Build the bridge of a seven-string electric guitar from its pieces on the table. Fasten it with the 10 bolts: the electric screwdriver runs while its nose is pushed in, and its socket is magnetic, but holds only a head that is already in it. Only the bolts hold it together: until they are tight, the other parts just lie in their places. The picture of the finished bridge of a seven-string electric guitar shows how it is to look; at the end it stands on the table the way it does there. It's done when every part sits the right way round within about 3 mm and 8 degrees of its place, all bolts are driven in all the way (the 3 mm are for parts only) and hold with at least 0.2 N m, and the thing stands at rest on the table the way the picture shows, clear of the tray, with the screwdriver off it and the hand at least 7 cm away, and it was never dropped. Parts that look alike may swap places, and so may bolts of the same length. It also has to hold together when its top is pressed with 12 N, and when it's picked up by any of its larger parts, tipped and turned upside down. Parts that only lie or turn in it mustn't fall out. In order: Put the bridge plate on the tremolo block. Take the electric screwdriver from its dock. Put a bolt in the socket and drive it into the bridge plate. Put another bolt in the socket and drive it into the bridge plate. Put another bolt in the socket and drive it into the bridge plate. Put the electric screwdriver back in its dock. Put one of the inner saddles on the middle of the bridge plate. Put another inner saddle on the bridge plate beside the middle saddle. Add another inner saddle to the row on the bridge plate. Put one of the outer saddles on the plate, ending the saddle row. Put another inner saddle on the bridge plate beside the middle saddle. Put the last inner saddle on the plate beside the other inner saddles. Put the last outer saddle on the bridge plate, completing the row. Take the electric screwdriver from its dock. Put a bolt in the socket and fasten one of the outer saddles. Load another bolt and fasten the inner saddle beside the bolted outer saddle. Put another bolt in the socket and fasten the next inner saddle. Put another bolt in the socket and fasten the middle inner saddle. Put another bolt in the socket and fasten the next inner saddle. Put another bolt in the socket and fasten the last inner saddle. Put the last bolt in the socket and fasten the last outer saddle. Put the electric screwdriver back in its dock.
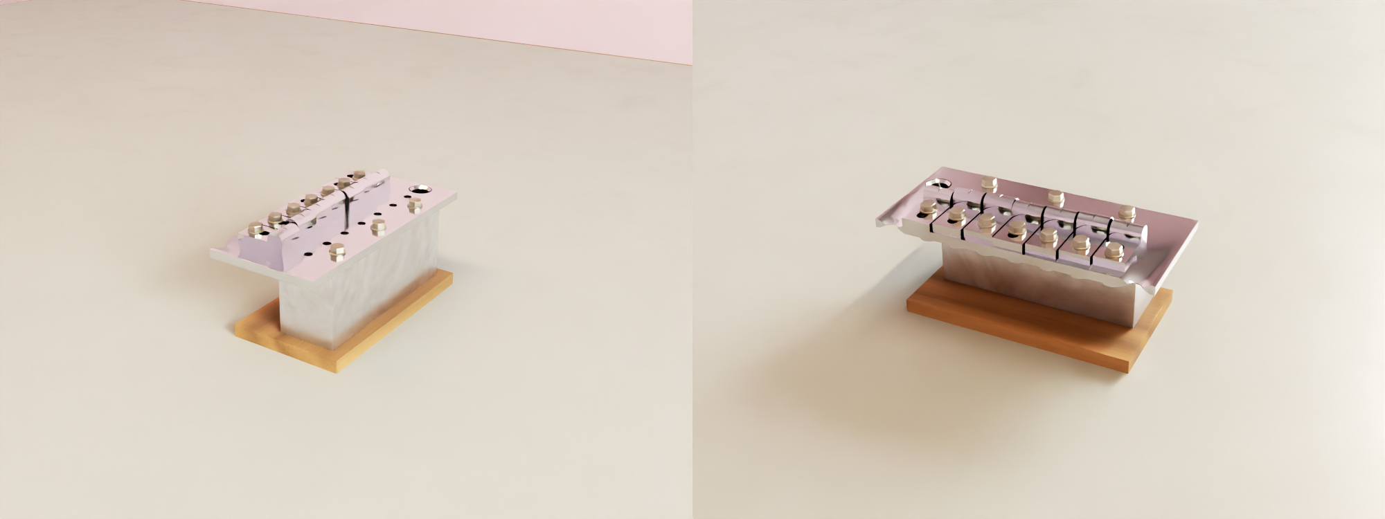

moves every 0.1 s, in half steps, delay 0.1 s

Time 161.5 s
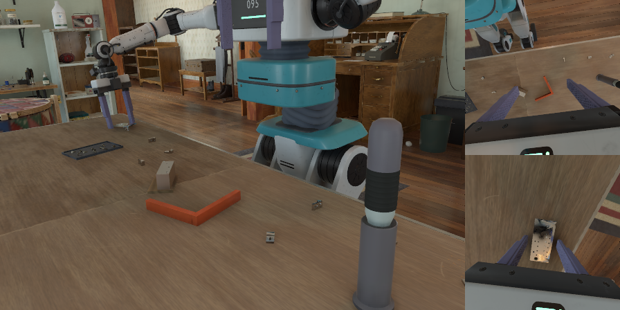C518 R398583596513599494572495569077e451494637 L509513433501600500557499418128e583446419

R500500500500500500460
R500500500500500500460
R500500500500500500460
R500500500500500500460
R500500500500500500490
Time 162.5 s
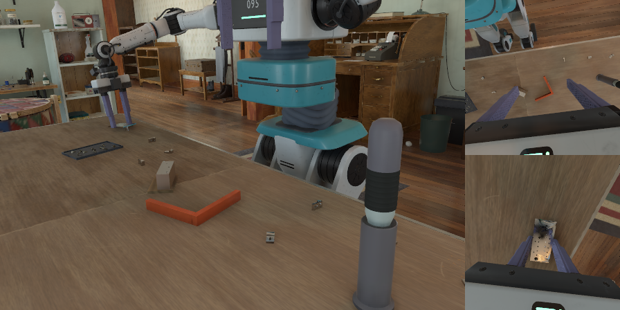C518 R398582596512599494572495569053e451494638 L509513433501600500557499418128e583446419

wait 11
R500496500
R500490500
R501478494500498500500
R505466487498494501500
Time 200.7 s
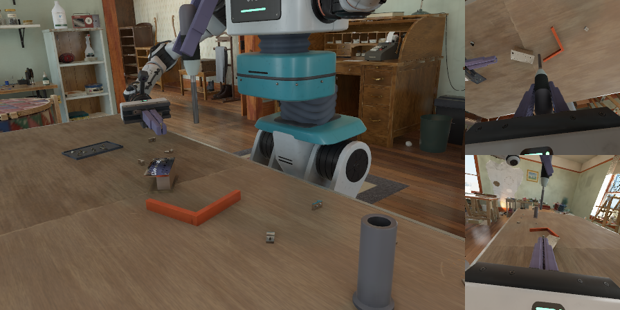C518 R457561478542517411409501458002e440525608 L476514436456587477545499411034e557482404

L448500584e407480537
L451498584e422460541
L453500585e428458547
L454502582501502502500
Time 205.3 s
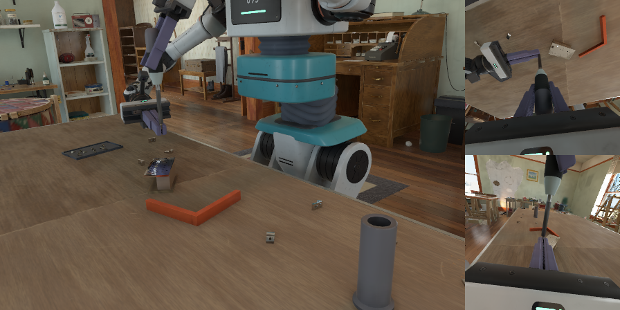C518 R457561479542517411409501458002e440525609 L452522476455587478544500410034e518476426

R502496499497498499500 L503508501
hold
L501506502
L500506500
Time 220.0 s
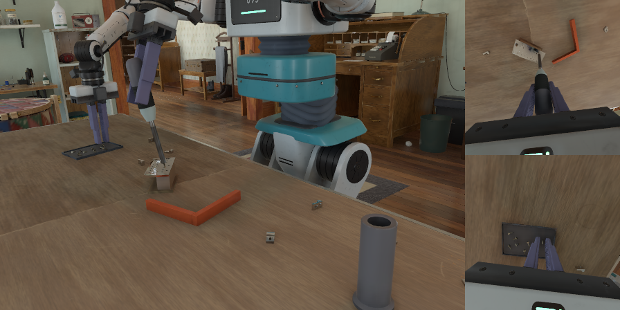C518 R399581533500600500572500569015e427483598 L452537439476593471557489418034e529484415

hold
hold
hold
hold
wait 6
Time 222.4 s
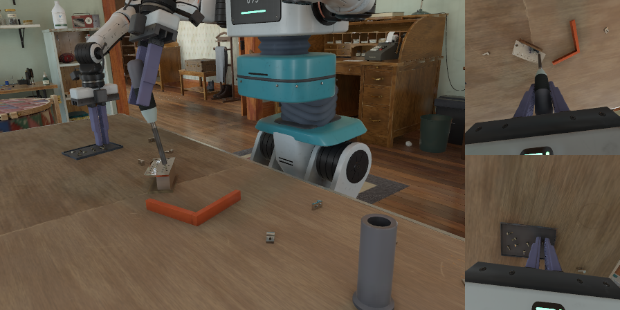C518 R399583533500600500572500569011e426484597 L453538440476593471557489419034e529484415

R500506500500500500489 L500502500
L500500500
L498498501
hold
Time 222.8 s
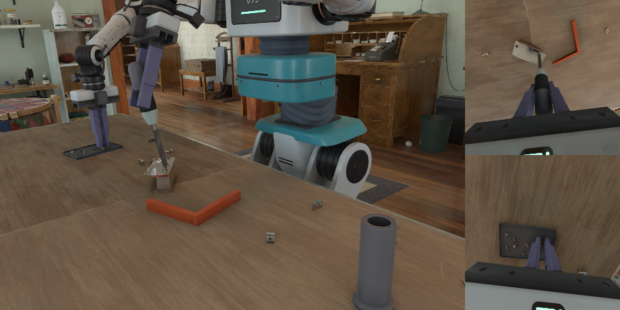C518 R399584533500600500572500569006e426485597 L453539440476593471557489419034e529484415

hold
L503496501501500504500
L510494500501500509500
L522494500501500516500
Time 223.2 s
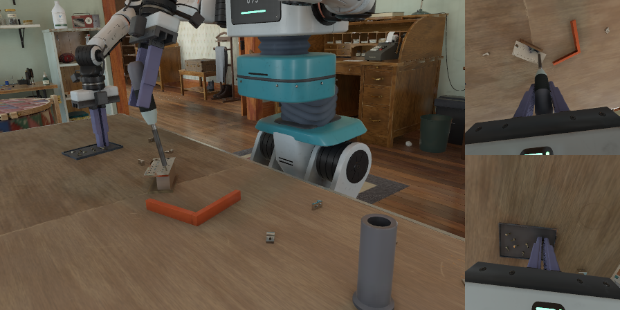C518 R399584533500600500572500569006e426485597 L453538440474592471557490418034e531485414

L528492498499500520500
L526494499500500517500
L520498501501500512500
L511500502
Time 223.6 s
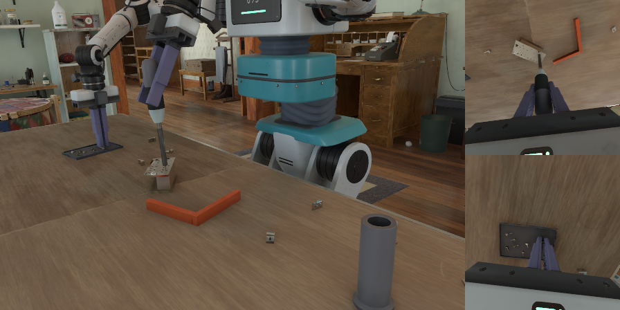C518 R399584533500600500572500569006e426485597 L458537440463588471558497418034e539486410

hold
hold
hold
hold
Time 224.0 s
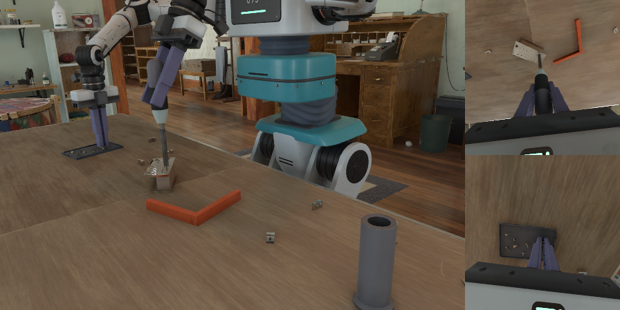C518 R399584533500600500572500569006e426485597 L459537440461587471558499418034e541487409

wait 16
R501496504
R503496508
R505496511500498500500 L500500500
R505498511 L500502500
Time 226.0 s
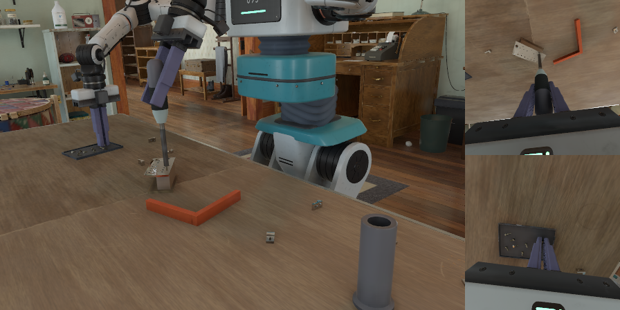C518 R400583535500600500572500570006e427484599 L459538440461587471558499418034e541487409

R503502508
R501504504500500500514 L501502502
R501504502500500500504 L501502502
L501504502
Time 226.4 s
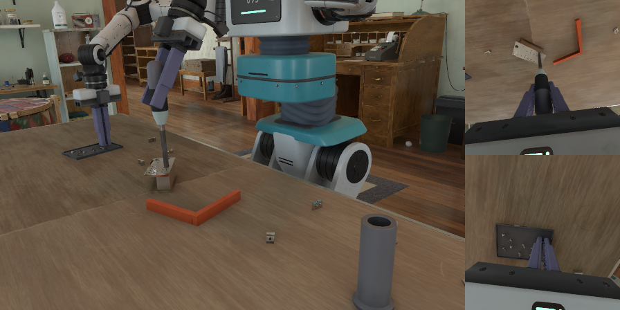C518 R400584536500600500572500570010e427485599 L459538440461587471558499418034e541488409

R500500500 L501504502
L501506502
L502510503
L502512503
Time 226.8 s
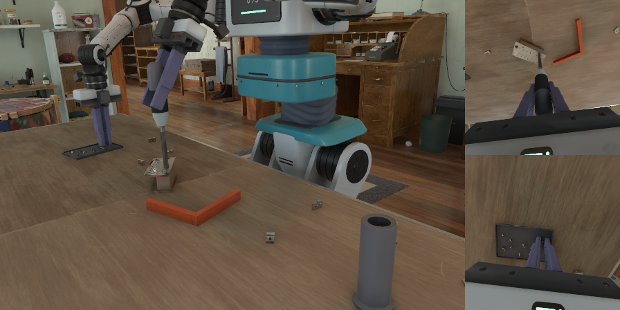C518 R400584536500600500572500570010e427485599 L459539440461587471558498418034e541488409

L503514501
L503514501
hold
hold
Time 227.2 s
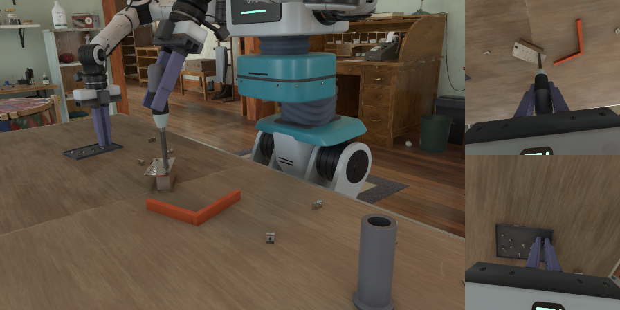C518 R400584536500600500572500570010e427485599 L459540440460587470558499418034e541488409

R502500499
R504500495 L502512503
R508498490
R511498488 L503512501
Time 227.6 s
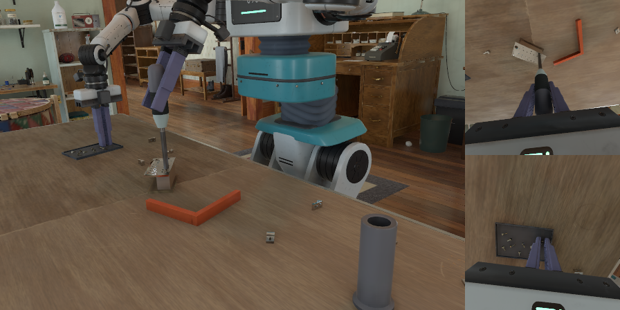C518 R401584535500600500572500570010e427484599 L459540440460587470558498418034e541488409

R509500489
R507504493
hold
R502504499
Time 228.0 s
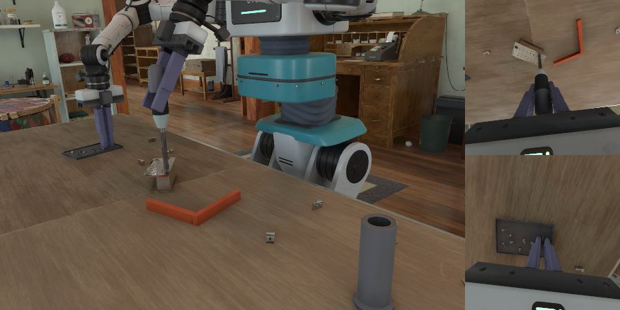C518 R403584533500600500572500570010e426485598 L459540440460587470558499418034e541489409

R500502500500500500490
L503512501
hold
hold
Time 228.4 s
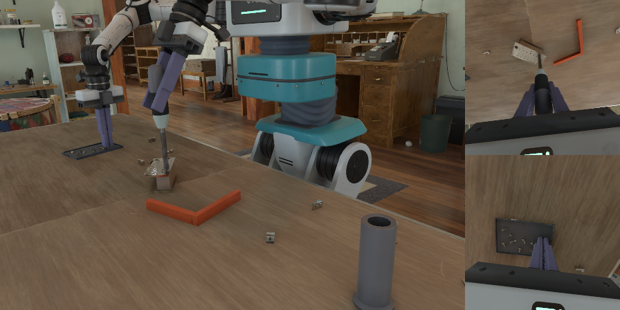C518 R403584533500600500572500570002e426485598 L459540440460587470558499418034e541489409

L501512502
hold
hold
hold
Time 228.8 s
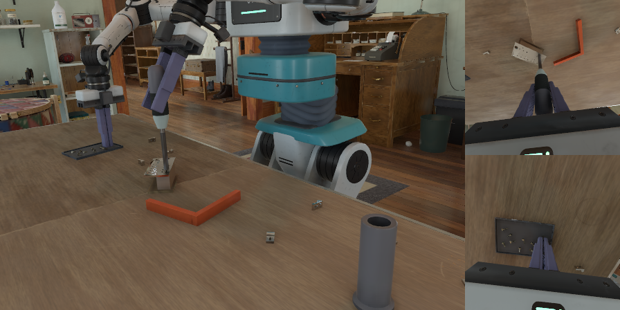C518 R403584533500600500572500570002e426485598 L459540440460587470558498418034e541489409

L503512501
L503514501
hold
hold
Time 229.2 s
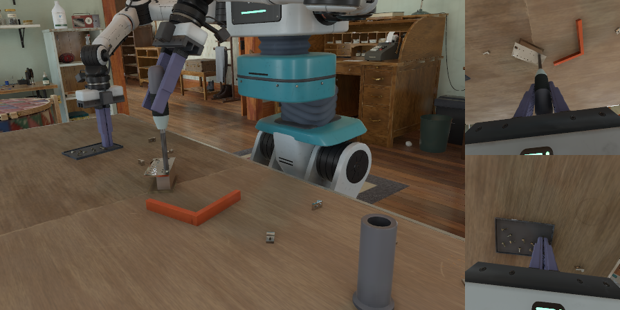C518 R403584533500600500572500570002e426485598 L459541440460587470558499418034e541489409

hold
hold
L502512503
hold
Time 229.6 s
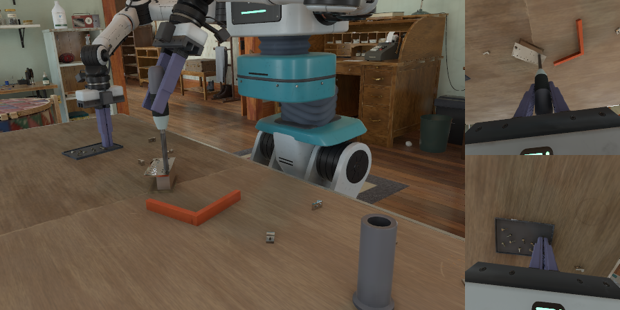C518 R403584533500600500572500570002e426485598 L459541440460587470558499418034e541489409

hold
L503512501
hold
hold
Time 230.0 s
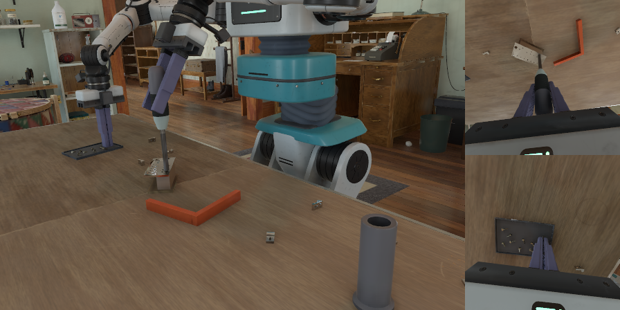C518 R403584533500600500572500570002e426485598 L459541440460587470558499418034e541489409

hold
hold
hold
L501512502
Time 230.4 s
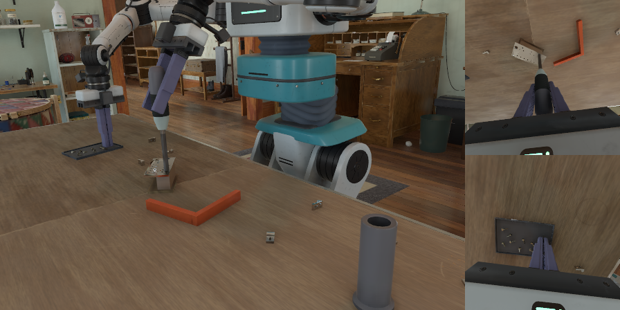C518 R403584533500600500572500570002e426485598 L459541440460587470558499419034e541489409

hold
hold
hold
hold
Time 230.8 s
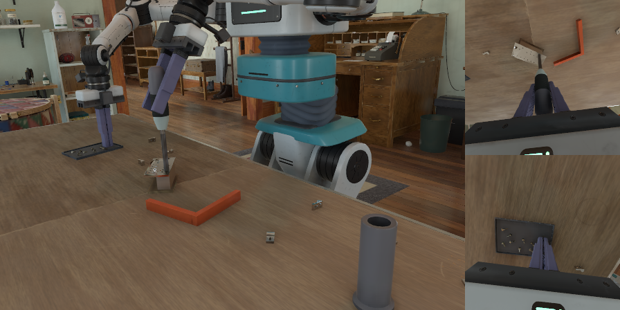C518 R403584533500600500572500570002e426485598 L459541440460587470558499418034e541489409

hold
hold
hold
hold
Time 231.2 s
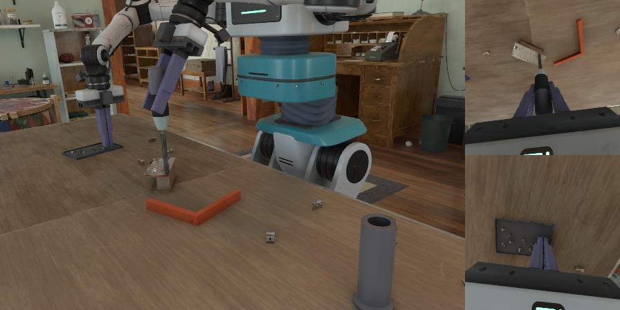C518 R403584533500600500572500570002e426485598 L459541440460587470558499418034e541489409

hold
R500500500
R499496498500498500500 L503508501
R501488494497494499500 L501504502e502494499
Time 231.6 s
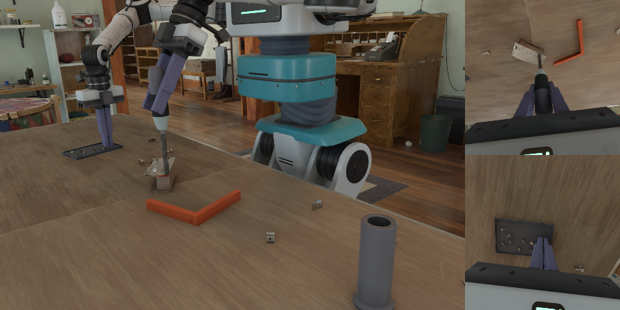C518 R403584533500600500571500570002e427484598 L459541440460587470558499418034e541489409

R508474490492484498500 L500500500
R514464485485472496500 L499496498
R522456475477454494500 L499488498
R529448468469440497500 L497478499
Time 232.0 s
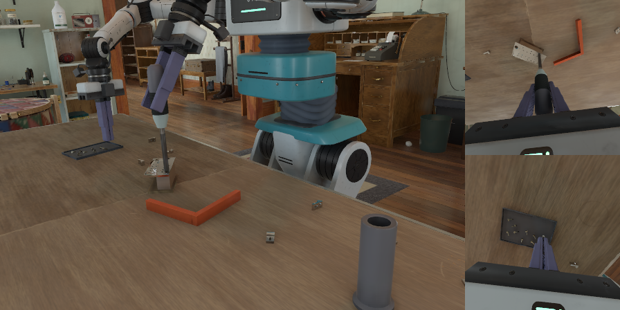C518 R406576530504599489554507584002e428483604 L459540440461588471558499418034e541488409

R538444460460428501500 L494464506
R546448454452418504500 L494462516
R553460450448416509500 L491464530
R557470445445418515500 L490462546
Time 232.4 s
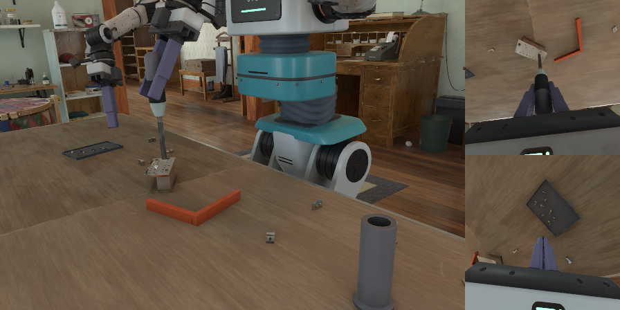C518 R416565520515591462499539592002e433486615 L457532443461588471558499418034e537484410

R560480442442420522500 L487456562
R562490441439424527500 L486456572e446466539
R561494437436432531500e507534510 L487462581
R563494436437438535500 L488466586
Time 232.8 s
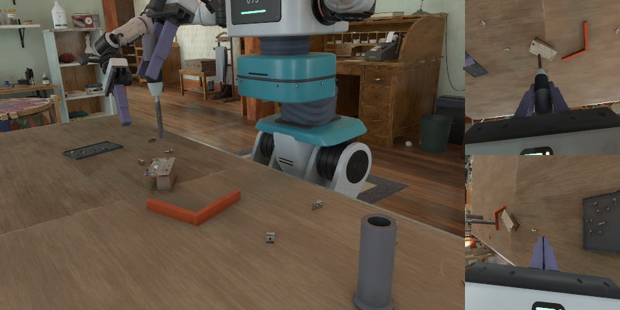C518 R430562508528572436445566551002e435493619 L455524458462588471558498418034e526477419

R561492437436446541500 L490472574e457458546
R562498441436452541500 L492482559e471458539
R558496444437458543500 L491486544
R557498445438464547500 L495490532
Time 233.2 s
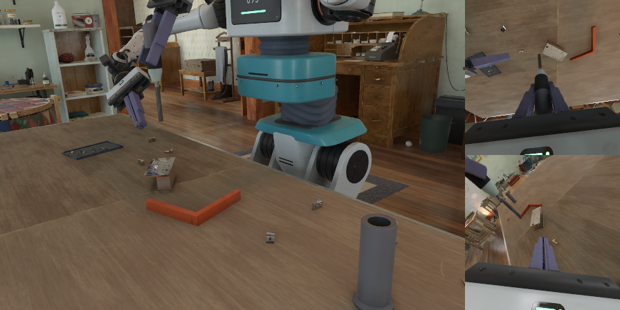C518 R442561496535550421419558501002e435500618 L453519471461587471558498418034e519471426

R554498444438470547500 L497494521
R548494443439474546500 L498500511
R542494448449480539500
R532498459461488529500
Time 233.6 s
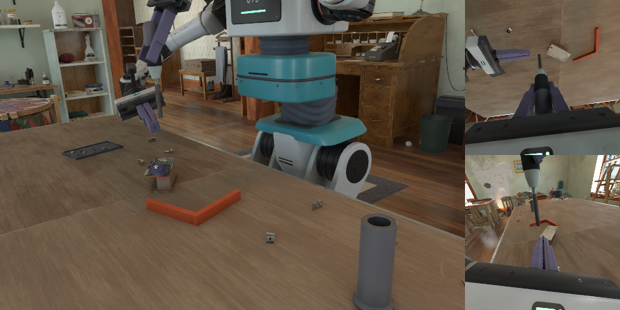C518 R454560483541523412409515461002e439520612 L452519475461587471558499418034e516469430

R521500471475492520500
R514498481488496511500
R508498490496498505500
hold
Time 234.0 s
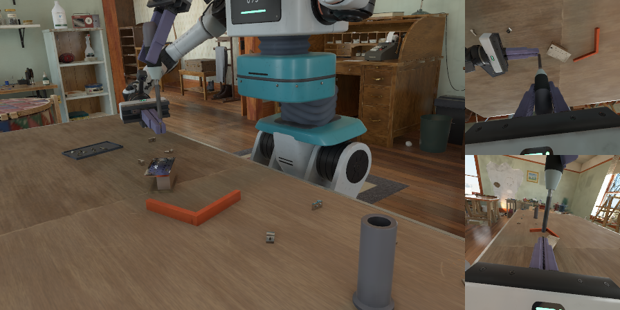C518 R457560478543516411410501457002e441527609 L452519475461588471558499418034e516469430

hold
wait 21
L500500500
L498504501
L498508501
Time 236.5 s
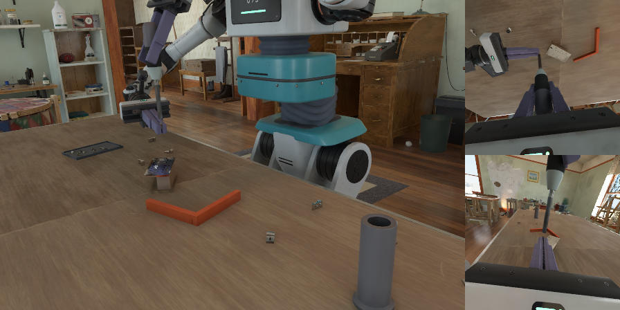C518 R457560478543516411410501457002e441527609 L452519475461587471558499418034e516469430

R500498500 L499508503
L501506502
L501506502
L500504500
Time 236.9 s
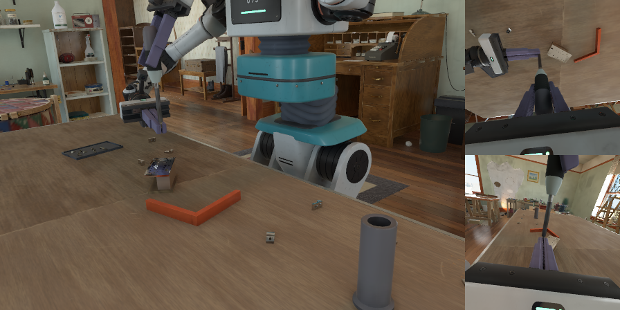C518 R457560478543516411410501457002e441527609 L452521475461587471558499418034e515471430

L501504502
L501504502
L501506502
hold
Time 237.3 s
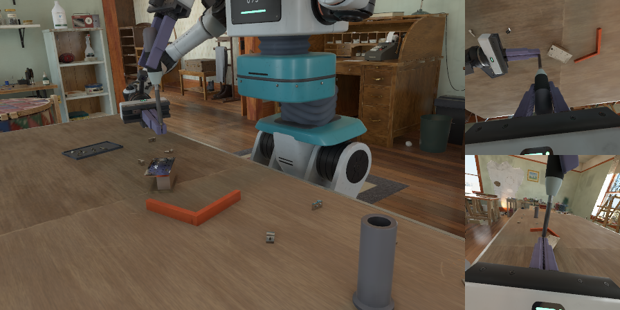C518 R457561479543517411410501457002e440526609 L452522475461587471558499418034e515471430

R500494500497500499500 L500508500
L500510500
hold
R502494499 L503508501
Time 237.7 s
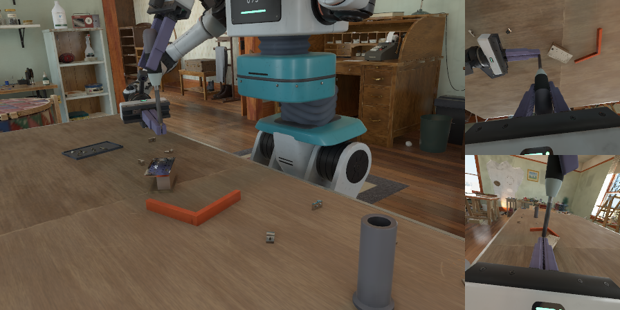C518 R457561479542517411410501457002e441526609 L452523475461587471558499418034e515471430

hold
hold
hold
L501504502
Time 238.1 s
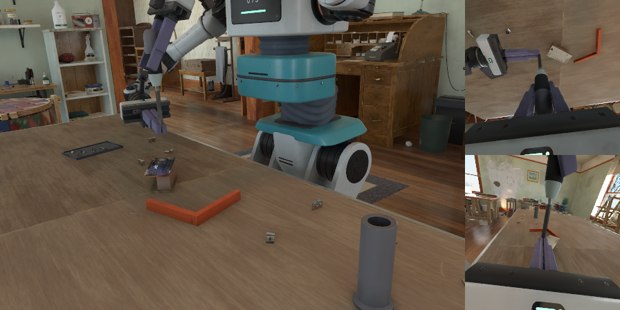C518 R457560479542517411410501457001e441527609 L452523475461587471558498418034e515471430

L500498500
L500494500
hold
L498500501
